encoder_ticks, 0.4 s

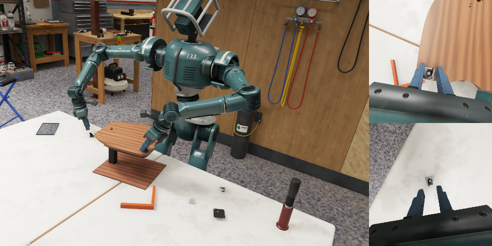R joints 61 79 -97 92 -84 63 -128, 317 -445 63, -19 18 -97, 70 72 0, 28. L joints 86 42 -102 98 -80 49 -30, 484 87 204, 9 -50 -86, -98 -18 0, 26. Torso joints 465. Base. Camera 1336 731 808, -80 -44 -41, -52 85 10
2738,2949,947,3098,1097,2768,596,28,3025,2529,889,3167,1140,2601,1708,26,465,0,0,2048

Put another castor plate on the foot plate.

2737,2949,946,3098,1097,2767,596,28,3042,2538,899,3180,1149,2620,1714,26,465,0,0,2048
